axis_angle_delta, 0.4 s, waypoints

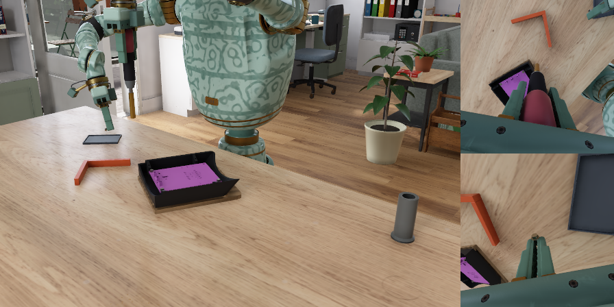R 445 -165 833, 5 38 -92, -55 -76 -34, 4. L 515 55 1084, 1 -1 -100, -94 -34 0, 34. Base. Camera 1223 1035 1284, -69 -62 -37, -66 75 0

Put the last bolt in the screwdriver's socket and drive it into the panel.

right position: 0.9 2.8 1.0; rotation: 0.36 -0.44 0.82 22.3; gripper: 0.0
left position: -1.7 -5.3 1.6; rotation: 0.63 0.78 0.04 0.8; gripper: 2.4
base: 0.0 0.0 0.0
